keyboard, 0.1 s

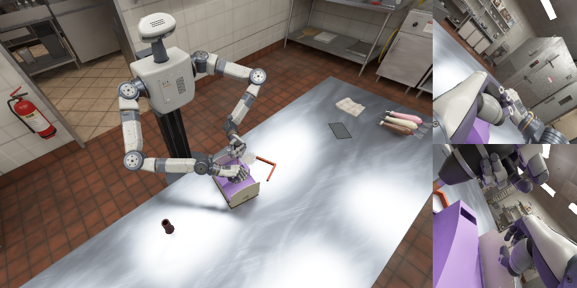R 73 913 546, 56 76 -34, 83 -54 15, 4, tips 18 34 106, 18 61 108, 7 43 74, -10 40 66, -21 39 60. L 28 823 646, -44 -1 -90, -90 6 44, 0, tips 19 -30 123, 22 -41 122, 5 -41 122, -10 -38 74, -22 -37 73. Base. Camera 1075, -5 75 66, 100 7 0

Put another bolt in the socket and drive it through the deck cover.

R> x1
